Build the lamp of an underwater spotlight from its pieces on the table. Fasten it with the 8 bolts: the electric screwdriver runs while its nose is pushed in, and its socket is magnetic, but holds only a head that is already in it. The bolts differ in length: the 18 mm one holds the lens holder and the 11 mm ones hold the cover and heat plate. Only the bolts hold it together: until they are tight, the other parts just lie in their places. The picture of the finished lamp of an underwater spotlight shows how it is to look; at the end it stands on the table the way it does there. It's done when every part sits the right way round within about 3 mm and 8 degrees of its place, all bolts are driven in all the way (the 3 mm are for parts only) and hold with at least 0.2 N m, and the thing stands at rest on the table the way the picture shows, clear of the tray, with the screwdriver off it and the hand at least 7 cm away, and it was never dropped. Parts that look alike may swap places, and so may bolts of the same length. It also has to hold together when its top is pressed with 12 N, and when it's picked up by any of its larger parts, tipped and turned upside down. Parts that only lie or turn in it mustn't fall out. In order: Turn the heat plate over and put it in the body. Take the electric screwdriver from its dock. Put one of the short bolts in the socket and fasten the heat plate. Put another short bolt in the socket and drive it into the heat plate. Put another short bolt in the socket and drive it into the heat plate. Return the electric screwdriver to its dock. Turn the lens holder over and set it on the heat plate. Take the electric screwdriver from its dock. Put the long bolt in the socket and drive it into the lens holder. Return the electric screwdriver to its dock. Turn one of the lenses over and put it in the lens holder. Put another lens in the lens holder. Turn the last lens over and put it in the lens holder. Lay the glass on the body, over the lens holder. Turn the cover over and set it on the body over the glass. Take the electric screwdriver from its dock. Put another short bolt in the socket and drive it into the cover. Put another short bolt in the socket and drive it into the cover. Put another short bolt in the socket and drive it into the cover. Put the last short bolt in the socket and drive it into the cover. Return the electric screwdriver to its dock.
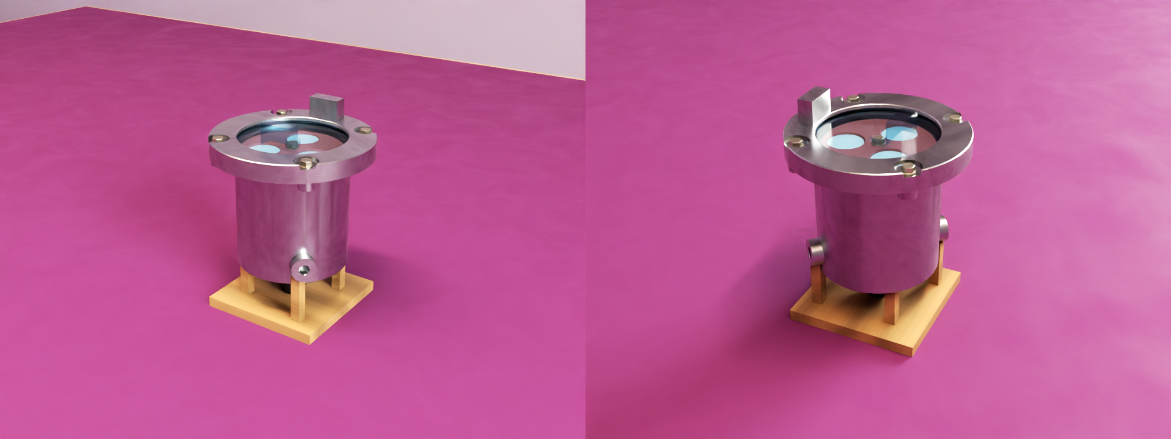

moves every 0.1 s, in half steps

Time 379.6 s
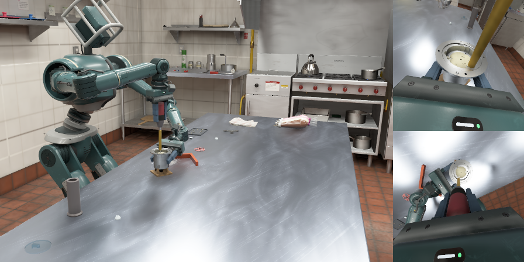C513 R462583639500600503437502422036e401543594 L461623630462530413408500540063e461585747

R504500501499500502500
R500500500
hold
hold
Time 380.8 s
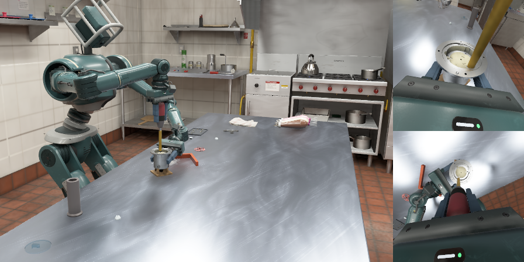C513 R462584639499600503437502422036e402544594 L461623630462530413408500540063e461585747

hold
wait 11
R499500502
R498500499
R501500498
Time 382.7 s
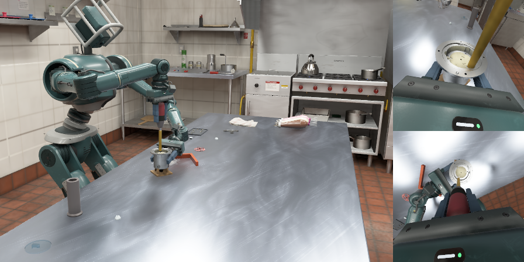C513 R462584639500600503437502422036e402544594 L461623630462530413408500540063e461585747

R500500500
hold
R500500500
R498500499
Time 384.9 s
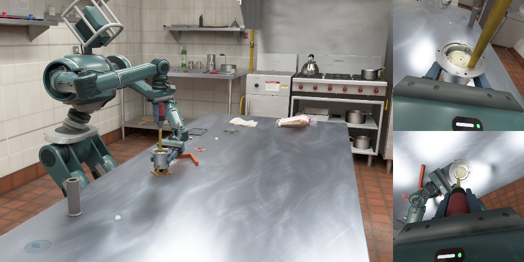C513 R462584639499600503437502422036e402544594 L461623630462530413408500540063e461585747

R500510500
R500510500
R500510500
R498506499
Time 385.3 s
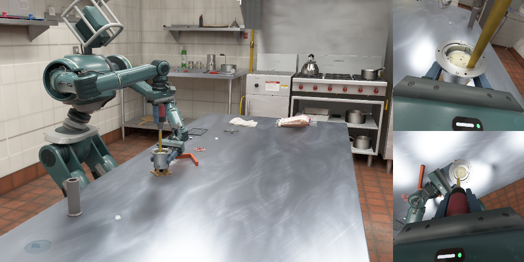C513 R462585639500600503437502422036e402544594 L461623630462530413408500540063e461585747

R498508499
R500510500
R500510500
R500510500
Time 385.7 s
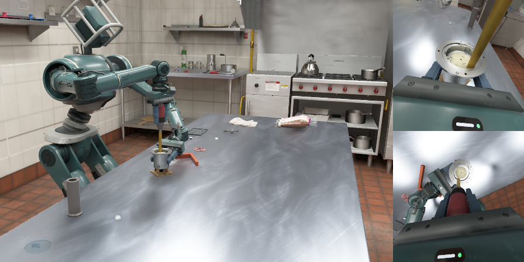C513 R462586639500600503437502422036e402545594 L461623630462530413408500540063e461585747

R498510499
R498510499
R500512500
hold
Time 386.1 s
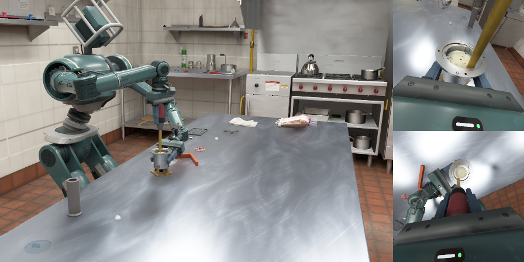C513 R462586639500600503437502422036e402545594 L461623630462530413408500540063e461585747

hold
hold
R498512499
hold
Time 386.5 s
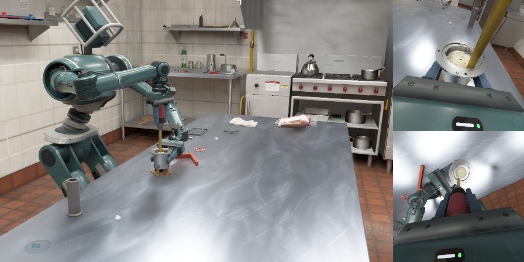C513 R462586639500600503437502422036e402545594 L461623630462530413408500540063e461585747

hold
R500512500
hold
hold
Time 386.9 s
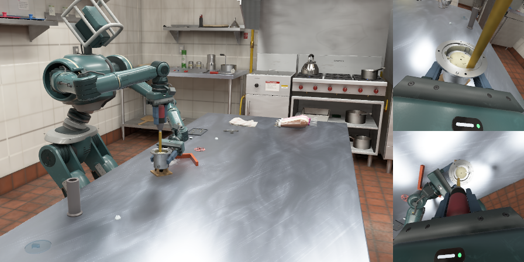C513 R462586639500600503437502422036e402545594 L461623630462530413408500540063e461585747

hold
R498512499
hold
R500512500
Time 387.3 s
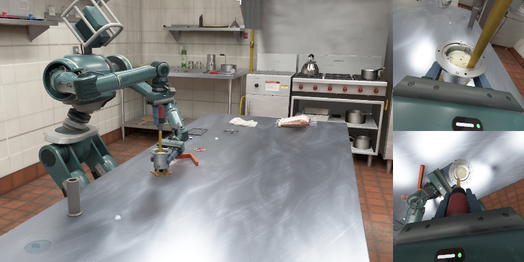C513 R462586639500600503437502422036e402545594 L461623630462530413408500540063e461585747

R500512500
hold
hold
R498512499
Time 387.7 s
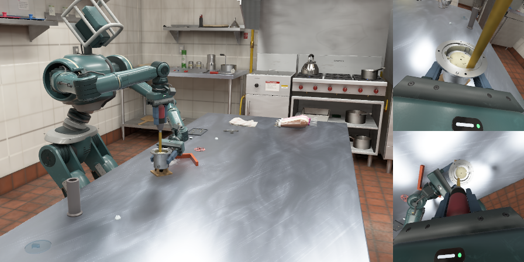C513 R462587639500600503437502422036e402545594 L461623630462530413408500540063e461585747

hold
R500512500
R500512500
hold
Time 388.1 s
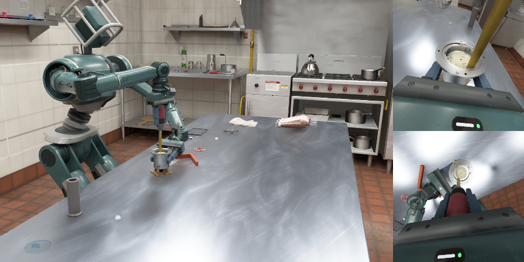C513 R462587639500600503437502422036e402545594 L461623630462530413408500540063e461585747

R498512499
hold
hold
R500512500
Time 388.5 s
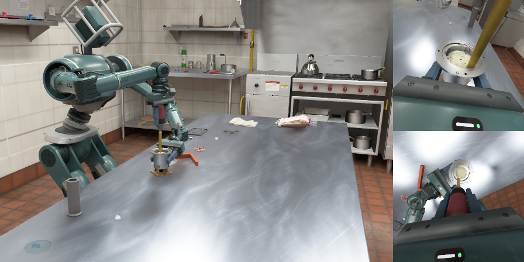C513 R462587639500600503437502422036e402545594 L461623630462530413408500540063e461585747

hold
hold
Re506558507
hold
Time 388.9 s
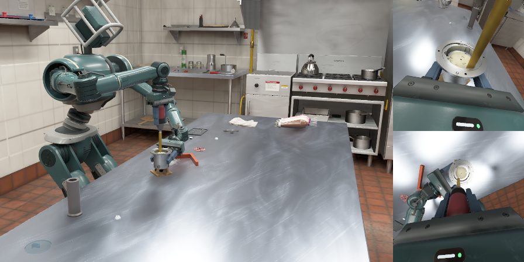C513 R462587639500600502437502422036e402549594 L461623630462530413408500540063e460585746

hold
hold
hold
hold
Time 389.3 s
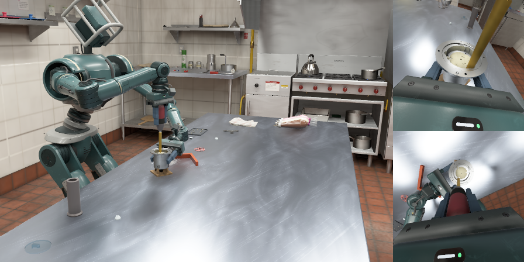C513 R462587639500600503437502422036e403552595 L461623630462530413408500540063e460585746

hold
R501506498 L500502500
R501498498e497488497
R501494498 L500504500
R498494499e497482497 L500506500
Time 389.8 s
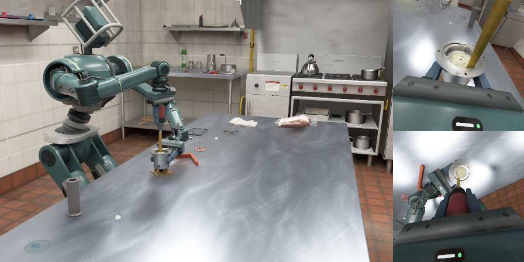C513 R462586639499600503437502422036e403550595 L461623630462530413408500540063e461585747

R498494499
R500490500
R500486500
R500482500e500480500
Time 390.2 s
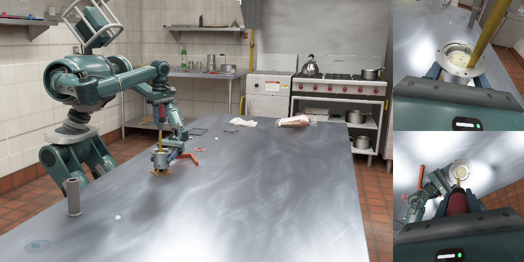C513 R462585639500600503437502422036e402549594 L461623630462530413408500540063e461585747

R498482499500498500500
R500494500
hold
hold
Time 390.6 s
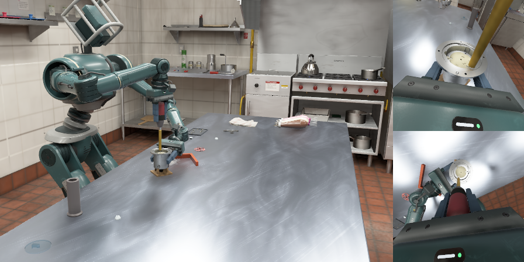C513 R462583639499600503438502422036e402546594 L461623630462530413408500540063e460585746

hold
hold
hold
hold
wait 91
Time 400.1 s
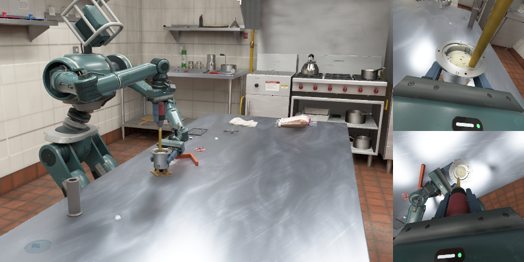C513 R462583639499600503438502422036e402546594 L461623630462530413408500540063e460585746

hold
hold
hold
hold
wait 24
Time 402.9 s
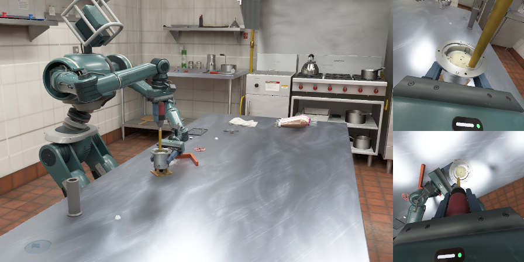C513 R462583639499600503438502422036e402546594 L461623630462530413408500540063e460585746

hold
hold
hold
hold
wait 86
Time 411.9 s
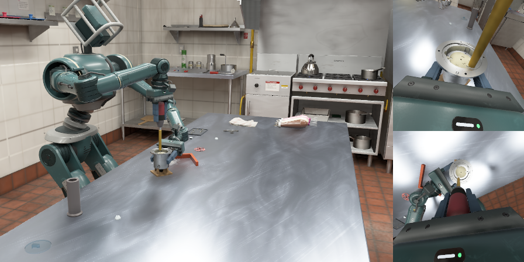C513 R462583639499600503438502422036e402546594 L461623630462530413408500540063e460585746

hold
hold
hold
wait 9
R500500500 L500506500500500500521
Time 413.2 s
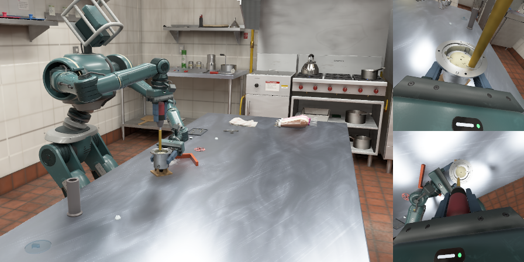C513 R462583639499600503438502422036e402546594 L461623630462530413408500540063e460585746

R500488500
R502474501e502476501
R505458504e505460504 Le506500502
R509454510 L501498503
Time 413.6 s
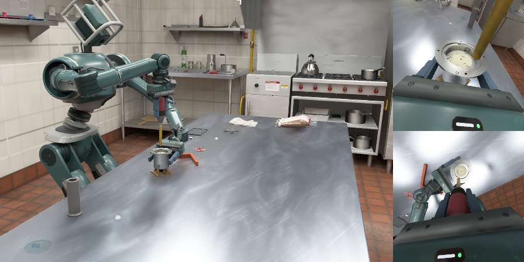C513 R462578639500600503438502422036e403542595 L461624630462530413408500540084e459585746

R520470525498502499500 L509498516
R535486542496502499500 L516484530
R541502553494500500500 L523480555
R544506552494500498500 L532474575501500498503
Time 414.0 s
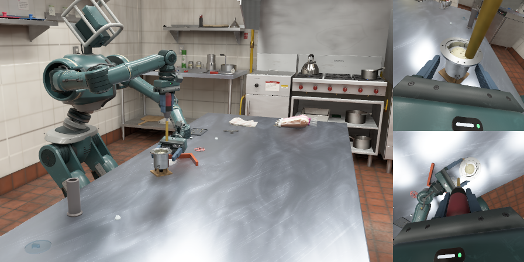C513 R469576648500600500437500422036e411539601 L465621638462530412408500540084e463584753

R533518537 L533476589503502493500
R518532520498500499500 L527484595506504485491
R506534507 L523494600511508478500
R501524503 L522502606513510473485
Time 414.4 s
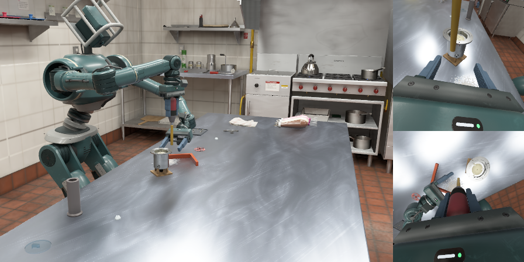C513 R473581652500600498437499422036e415541606 L470618656463537415410507542078e467577771

R499512502 L521504610512512470500
R500504500 L520506607512514470494
L520504605514514469500e499450573
Re498494499 L523502604514514469496
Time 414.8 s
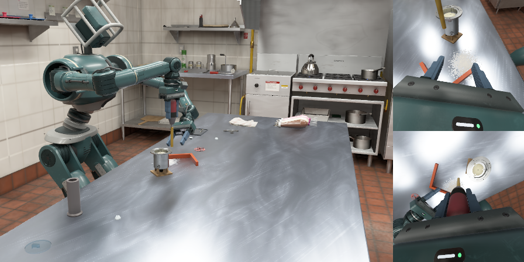C513 R473583652500600499437499422036e415542606 L475619681467555423418524552062e467568788

L524502607514516471500
L522502606515516474495
L523500608515518474500
L524500607515518474495e476462555
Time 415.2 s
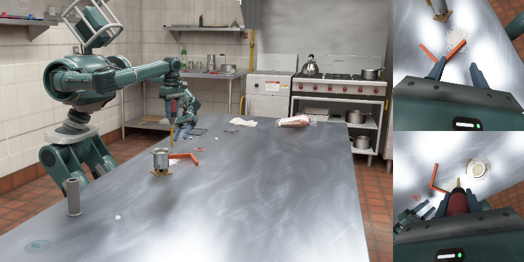C513 R473583652500600499437499422036e415541606 L480619703471568433431534564053e464560803

L522502606517520474500
L520504605517520474495
L520508607516520476500
L523504608516520476495
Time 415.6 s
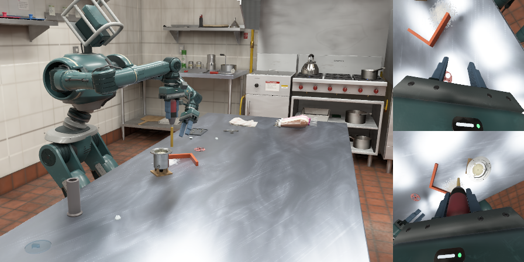C513 R473583652500600499437499422036e415540606 L484620726476580445447537577042e457554814

L522502608518522477500
L520502607520522478495
L522502608519522480500
L521502610519522480495
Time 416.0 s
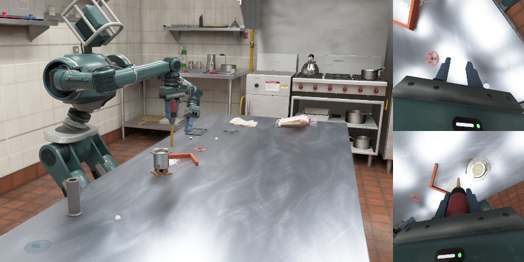C513 R473583652500600499437499422036e415540606 L488621749483590459466533588032e449551823

L522500608518524481500
L522496606518524481495
L523496608520524482500
L521498610521524485495
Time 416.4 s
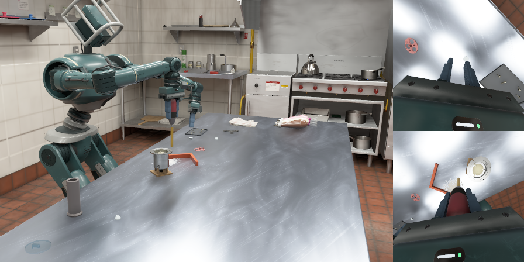C513 R473583652500600499437499422036e415540606 L493620772489596475486524596022e442549829

L519500609521524485500
L520500607520524487495
L522500608520526487500
L524502607522526487500
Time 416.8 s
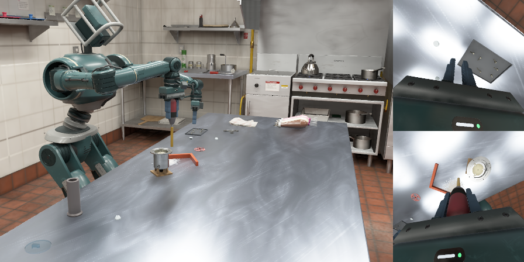C513 R473583652500600499437499422036e415540606 L497620794496599490506510599017e435548833

L520510590519520490500
L513522564513514494500
L507540535508508497500
L503552514503502497503
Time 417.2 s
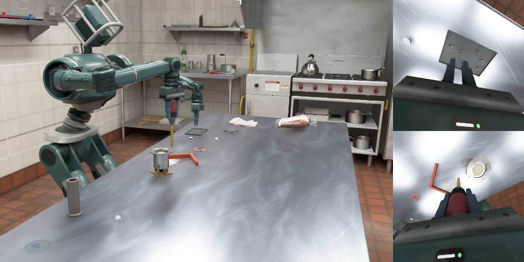C513 R473583652500600499437499422036e415540606 L500627806500600498516502599017e434548834

L501546503
L500534500500500500497
L500518500
hold
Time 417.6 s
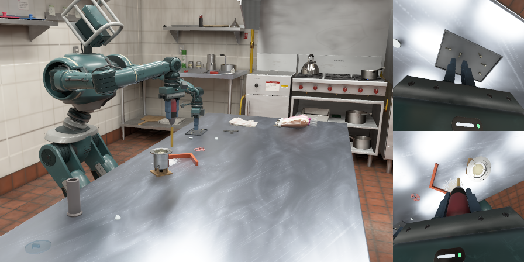C513 R473583652500600499437499422036e415540606 L500633806500600499515501599014e435550833

hold
hold
hold
hold
hold
L500500500
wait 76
L500500500500500500503
L498502499500506500500
L496504499500516500496
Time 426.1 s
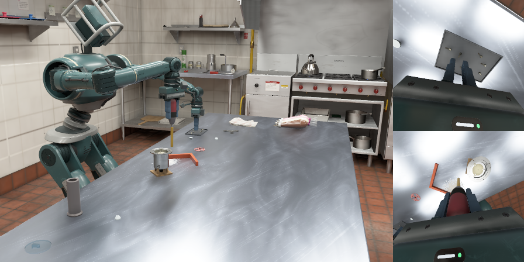C513 R473583652500600499437499422036e415540606 L500633806500600499517501599017e435550833

L496506499500524500495
L496508499500526500500
L495506496500522500497e503494499
Le505484498
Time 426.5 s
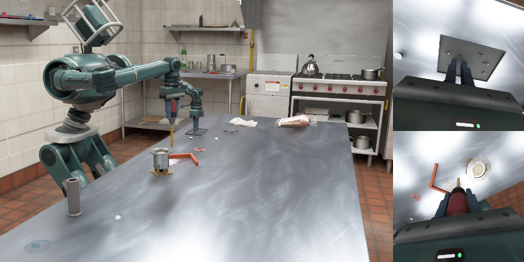C513 R473583652500600499437499422036e415540606 L499634806500600499532501595011e435550833

hold
hold
hold
hold
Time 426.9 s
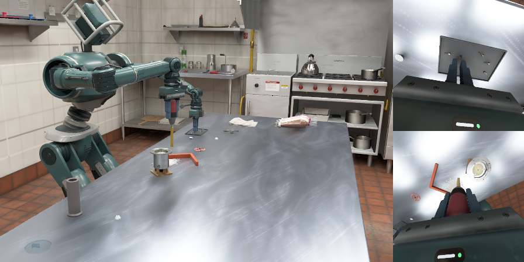C513 R473583652500600499437499422036e415539605 L499634806500600499534501594008e436548833

hold
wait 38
L500494500501500498503
L500480500503498499500
L502480501502496501505
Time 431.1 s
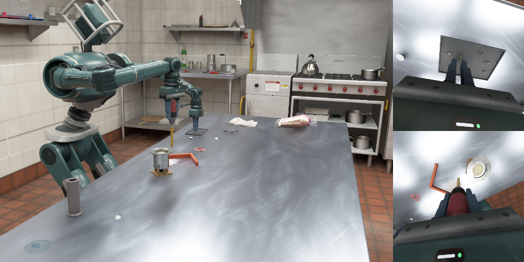C513 R473583652500600499437499422036e415539605 L499633806500600499534500594011e435548833

L504494501500492500500
L504506501
L502506501500496500500
hold
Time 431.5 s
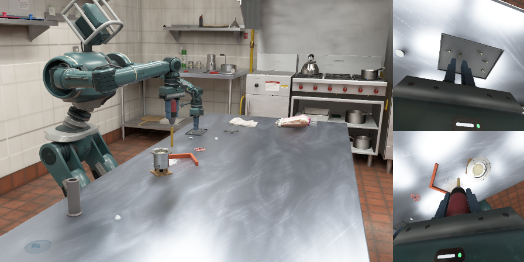C513 R473583652500600499437499422036e415539605 L500632806500600499530500595013e436548833

hold
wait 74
L500500500500502500497
L498502499500504500507
L498506499500508500500
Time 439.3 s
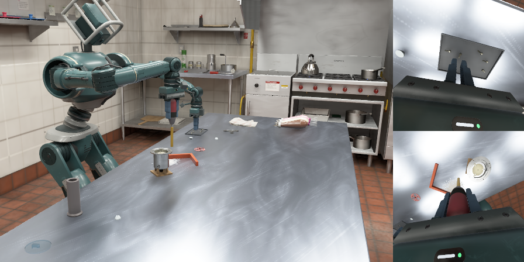C513 R473583652500600499437499422036e415539605 L500633806500600500531500595010e436548833

L497506497500512500500e508484497
L496504499
L498500499501504498500e505484498
Re500510500
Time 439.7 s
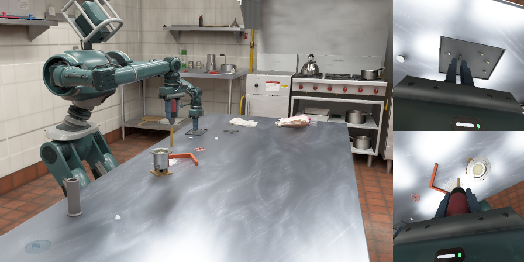C513 R473583652500600499437499422036e415538605 L499633806500600500536500593010e437545833

L501500498500500500503e503496499
hold
L502498501500500500496
hold
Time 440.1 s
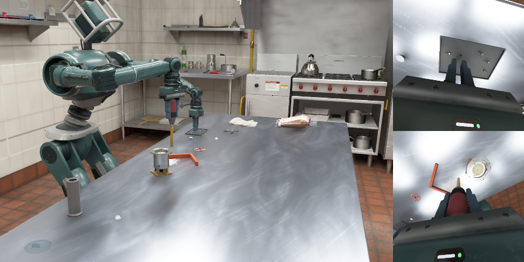C513 R473583652500600499437499422036e415539605 L499633806500600500536500593009e437545832

hold
hold
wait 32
L498498499
L500484500500496500500
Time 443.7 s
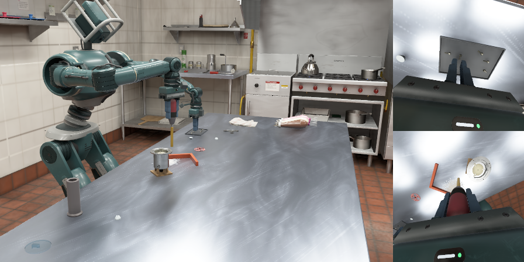C513 R473583652500600499437499422036e415539605 L499633806500600500536500593009e437545832

L501464503500488500505
L507444514500458500500
L511428526500426500500
L515418532498408499500
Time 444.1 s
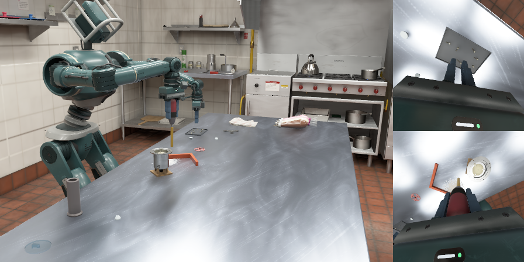C513 R473583652500600499437499422036e415539605 L501620809500600500499500600014e434543834

L516416535498404499500
L516420535500404500500
L515424532500408500500
L513436527500420500500
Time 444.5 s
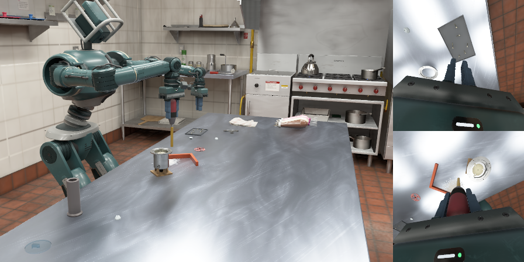C513 R473583652500600499437499422036e415539605 L504603815501600500437501578014e431542836

L511448522500436500500
L507466514500456500500
L505480509500474500500
L502492505
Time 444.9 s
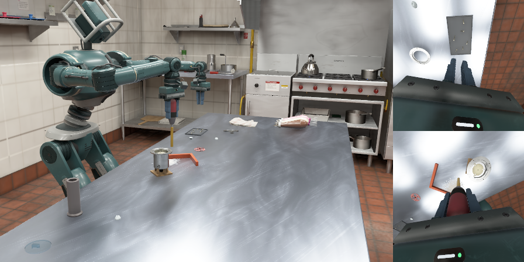C513 R473583652500600499437499422036e415539605 L506597818500600500418500557014e432541835

hold
L500500500500500500500
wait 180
L500500500500502500500
L496510494500516500500
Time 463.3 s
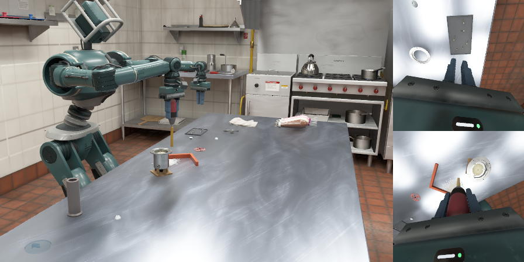C513 R473583652500600499437499422036e415539605 L506597818500600500418500557014e432541835

L493522486500534500500
L487542478500560500500
L485560468500584500500
L483570463500598500500
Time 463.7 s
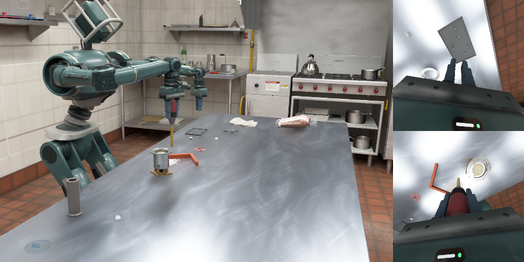C513 R473583652500600499437499422036e415539605 L503607813500600500455500589014e431542836

L481572462500602500500
L483570467500590500500e510500496
L489566474500572500500
L496564483500542500500
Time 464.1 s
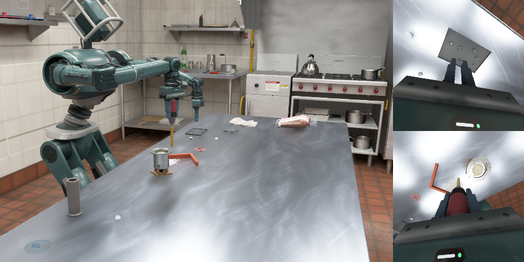C513 R473583652500600498437499422036e415538605 L500622807500600499512500599014e433542835

L499566493500516500500
L501554498
L503538499
L503520499
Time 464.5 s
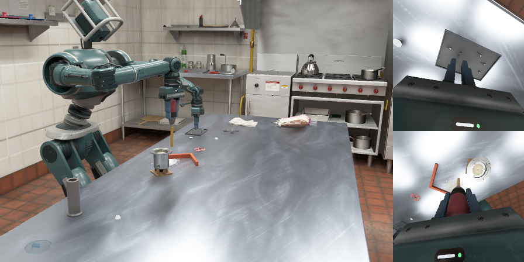C513 R473583652500600499437499422036e415538605 L500632806500600499515500599014e437545832

hold
L499500502500500500500
hold
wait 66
L498500499500502500503
